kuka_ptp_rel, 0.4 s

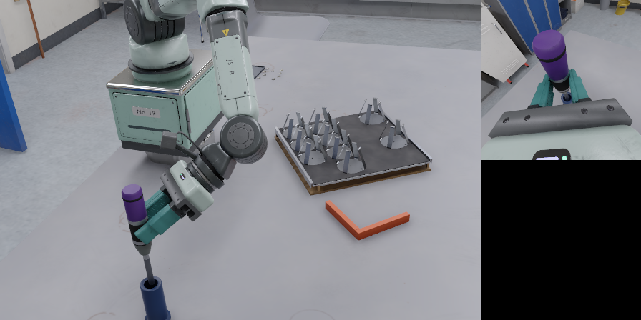R joints 38 58 -16 82 -58 59 -50, 243 -580 214, -63 -59 -50, -69 73 0, 33. Camera 714 -1230 812, -34 78 -52, 93 36 -7

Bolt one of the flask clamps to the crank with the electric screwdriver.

PTP_REL {A1 -0.05, A2 -1.71, A3 -0.08, A4 0.32, A5 0.29, A6 0.62, A7 -1.38}
GRIP(0.0)
